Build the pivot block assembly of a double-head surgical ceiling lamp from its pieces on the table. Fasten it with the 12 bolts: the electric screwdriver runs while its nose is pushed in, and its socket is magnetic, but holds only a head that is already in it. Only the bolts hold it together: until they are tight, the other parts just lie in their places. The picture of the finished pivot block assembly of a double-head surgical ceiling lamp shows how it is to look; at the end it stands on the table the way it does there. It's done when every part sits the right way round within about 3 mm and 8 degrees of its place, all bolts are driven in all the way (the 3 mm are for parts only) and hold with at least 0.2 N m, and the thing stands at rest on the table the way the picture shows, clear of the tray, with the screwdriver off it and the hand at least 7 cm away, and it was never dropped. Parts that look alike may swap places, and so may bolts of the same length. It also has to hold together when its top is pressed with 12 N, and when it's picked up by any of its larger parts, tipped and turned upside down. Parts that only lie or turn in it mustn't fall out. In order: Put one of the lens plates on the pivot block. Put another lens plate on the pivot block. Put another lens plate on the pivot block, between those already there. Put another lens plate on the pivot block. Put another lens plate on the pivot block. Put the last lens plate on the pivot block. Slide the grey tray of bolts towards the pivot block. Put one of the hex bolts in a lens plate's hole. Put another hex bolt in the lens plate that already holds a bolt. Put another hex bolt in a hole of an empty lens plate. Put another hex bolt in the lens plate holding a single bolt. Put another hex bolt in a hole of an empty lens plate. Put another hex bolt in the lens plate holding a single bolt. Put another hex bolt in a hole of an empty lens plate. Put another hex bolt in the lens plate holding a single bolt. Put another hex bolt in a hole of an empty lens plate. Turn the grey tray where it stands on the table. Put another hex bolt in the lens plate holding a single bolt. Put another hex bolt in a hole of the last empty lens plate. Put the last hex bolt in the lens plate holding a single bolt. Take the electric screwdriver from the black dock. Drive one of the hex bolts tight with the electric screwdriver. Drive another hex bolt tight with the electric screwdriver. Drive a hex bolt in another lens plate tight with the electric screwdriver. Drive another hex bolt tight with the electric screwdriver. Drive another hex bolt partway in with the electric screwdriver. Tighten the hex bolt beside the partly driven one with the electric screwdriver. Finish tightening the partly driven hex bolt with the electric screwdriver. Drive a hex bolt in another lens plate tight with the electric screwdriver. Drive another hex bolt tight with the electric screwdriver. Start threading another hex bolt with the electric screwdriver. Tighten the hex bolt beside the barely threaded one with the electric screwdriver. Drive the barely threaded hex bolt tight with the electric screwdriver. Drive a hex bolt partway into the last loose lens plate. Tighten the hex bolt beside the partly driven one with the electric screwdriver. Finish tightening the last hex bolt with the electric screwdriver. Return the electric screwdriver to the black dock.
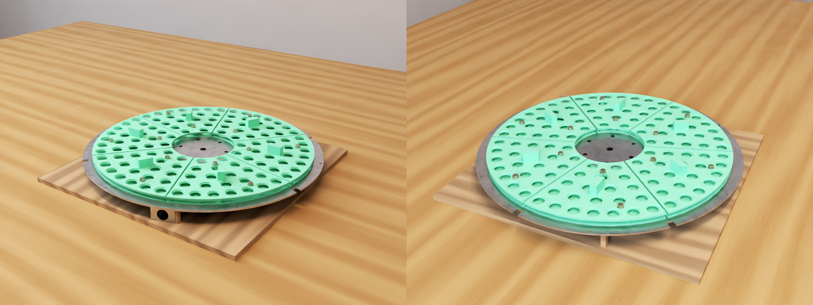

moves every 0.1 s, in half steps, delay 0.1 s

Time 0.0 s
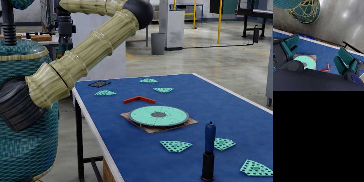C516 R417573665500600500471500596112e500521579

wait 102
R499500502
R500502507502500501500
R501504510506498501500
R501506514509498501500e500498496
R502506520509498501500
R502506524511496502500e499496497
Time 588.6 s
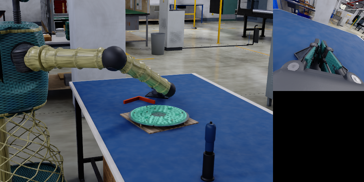C516 R528651790472526592596500529006e473577659

R500486500
hold
hold
hold
hold
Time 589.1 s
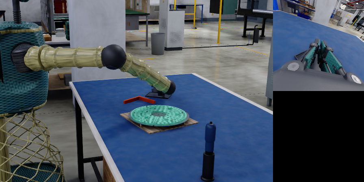C516 R528649790472526592596500529006e472576659

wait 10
R499498502
R499494502
R500488500
R498478499
R498472499498498499500
R500468493494498499500
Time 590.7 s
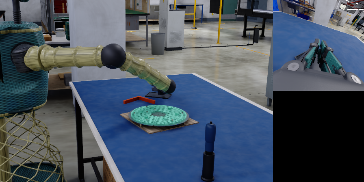C516 R528645789472526592596500529006e472573658

R502464485490500497500
R503462471486500496500
R503466458479500492500
R507472444471500490500
R507478432465500489500e471418490
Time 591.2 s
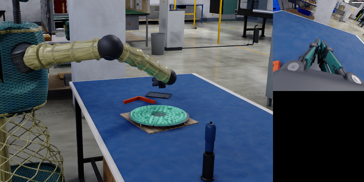C516 R529637782473540588596500529006e467558655

R508486422459500488500
R510494415452500486500
R510496411451502485500e467398518
R510496411451502485500
R512500408450504487500
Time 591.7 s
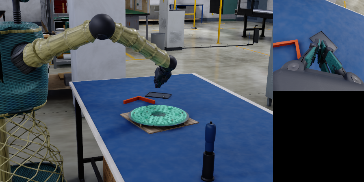C516 R531634759481573566596499528006e458533656

R512502408450506487500e468404551
R511502409450508487500
R511502409449510489500e474414573
R512504408452510491500
R515504407457508491500
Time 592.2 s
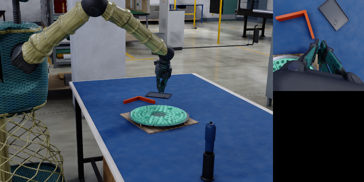C516 R534635734494595529598500520006e450511670

R515504402462508494500
R514502400468510495500e490472541
R514504400477510496500
R515504398485510498500
R516504405491510499500
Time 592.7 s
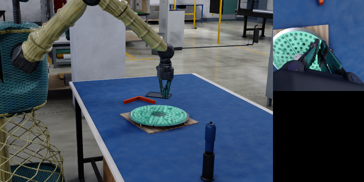C516 R538636708500600503599499512006e447505677

R514508416496508500500e500514468
R511514428497506501500
R510518439497506501500
R506522457
R504520472498502499500
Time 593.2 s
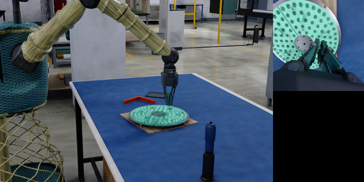C516 R542639687500600500600500505006e448509670

R502522485e507516488
R500522496
R500518500
R499510502
hold
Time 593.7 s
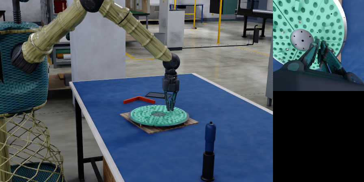C516 R542645684500600500600500504006e450512669

R499502502
hold
hold
hold
hold
R500498500
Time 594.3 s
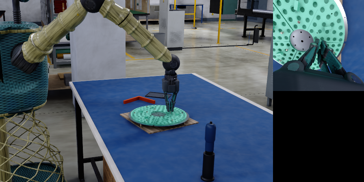C516 R543646685500600500600500504006e450512669

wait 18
R499500502
R500502500
R500504500
R500504500
R499504502
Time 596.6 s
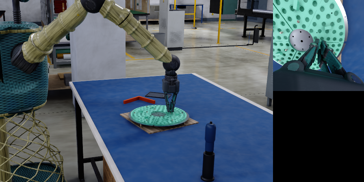C516 R543646684500600500600500504006e450513669

R499504502
R499504502
R500504500
R500504500
R499504502
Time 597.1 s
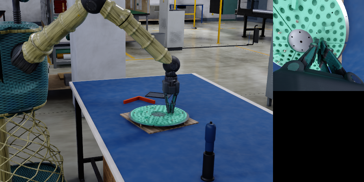C516 R543648684500600500600500504006e451513669

R499504502
hold
hold
hold
hold
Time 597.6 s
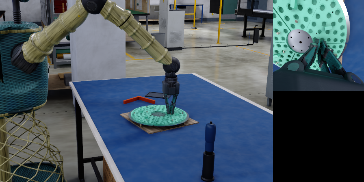C516 R543649684500600500600500504006e451514669

hold
hold
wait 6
R499500502501500498507
hold
hold
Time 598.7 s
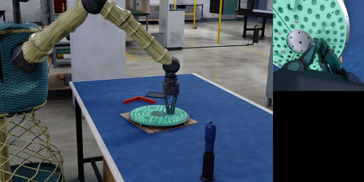C516 R543649685501600500600499504013e451514669

hold
hold
R497494501
R498490499
R500484500
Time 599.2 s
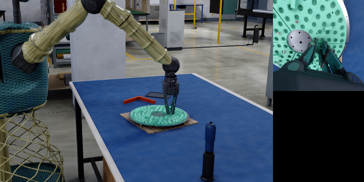C516 R543648684501600500600499504014e451513669

R499480502499500502513
R499476502
R499476502500500500519
R499478502
R499482502
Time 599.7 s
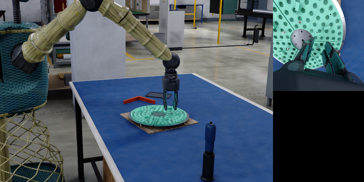C516 R543642685501600500600499504034e449510669

R500488500
R500492500
hold
hold
hold
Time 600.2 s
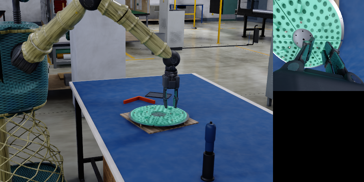C516 R543641685501600500600499504034e448509669

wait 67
R499496502
R498496503
R497496512502498501500
R498494524504492500500e499502490
R497494537504486500500
R495494553507482500504
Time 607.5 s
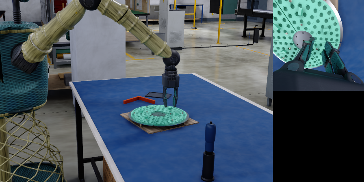C516 R542640688500600502600500508034e448509668

R493496568509478501500e502510492
R493496579511474502497
R492496590513468505500
R491496599513464505500e520524498
R491496603513464505500
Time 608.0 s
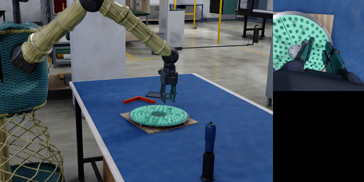C516 R541639709496599511594500533036e451513668

R490496601515464506500
R492494602515464506500
R495494601514464508503e533536519
R495496601513466510500
R493498600513466510504
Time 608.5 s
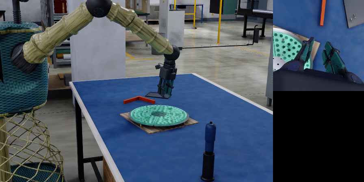C516 R539637736485597519578500562039e459521674

R493498600512464511500
R495498601510464510500e541540554
R497500602510464510500
R497502597509466512500
R496506590507470511505
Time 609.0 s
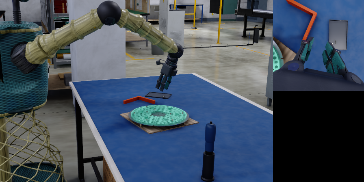C516 R537637763468593520553500585040e469531691

R498512580506474510500e530546564
R498522563505478507496
R497530549503482506500
R498532536502488504500
R499532522501492503500
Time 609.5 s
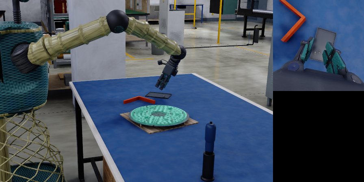C516 R537643781456589515533500594041e476542706

R499530509
R501526503
R500520500
R500512500
hold
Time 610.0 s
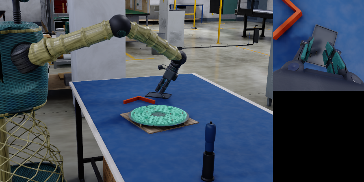C516 R537650783455588515531500595041e478546708

R499502502
hold
hold
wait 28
R498500499500500500467
hold
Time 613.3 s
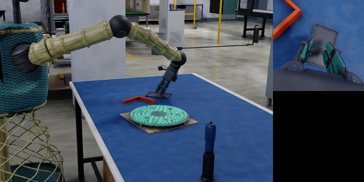C516 R537650783455588515531500595041e478546708

R500500500
R502502501
R501504503
R499506502
R499506502
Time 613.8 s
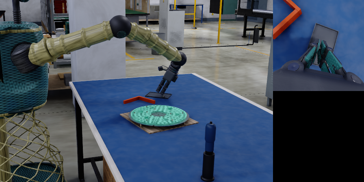C516 R537651783455588515531500595007e478546709

R500506500
R500506500
R500508500
R499508502
R499506502
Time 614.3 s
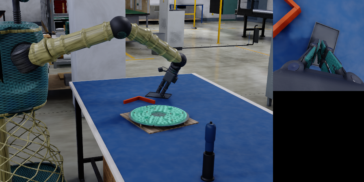C516 R537653783455588515531500595007e478548709

R500504500
R500504500
R500504500
R500500500
hold
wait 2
